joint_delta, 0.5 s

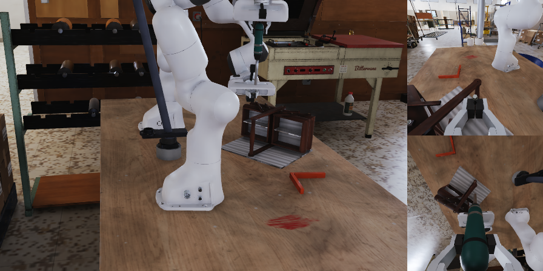R joints 22 -28 21 120 10 87 -35, 330 -49 503, 1 0 -100, -97 26 -1, 30. L joints 14 -2 10 155 97 75 27, 355 39 231, -18 -97 -18, -98 18 1, 2. Camera -231 -1581 674, 22 91 -34, 98 -22 3

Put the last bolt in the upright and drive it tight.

R500500500499500501500470 L562572562458632463446498
